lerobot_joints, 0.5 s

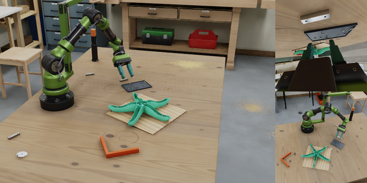R joints -53 46 21 94 -85 97 -62, 280 314 56, 49 -54 -69, 74 68 0, 44. Camera 788 -1380 809, -23 87 -44, 97 25 -1
{"j1.pos": -53.1, "j2.pos": 46.5, "j3.pos": 20.8, "j4.pos": 93.5, "j5.pos": -84.8, "j6.pos": 97.1, "j7.pos": -61.6, "grip.pos": 46}

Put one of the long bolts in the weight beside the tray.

{"j1.pos": -44.8, "j2.pos": 42.8, "j3.pos": 19.8, "j4.pos": 98.6, "j5.pos": -82.9, "j6.pos": 90.5, "j7.pos": -60.5, "grip.pos": 34}
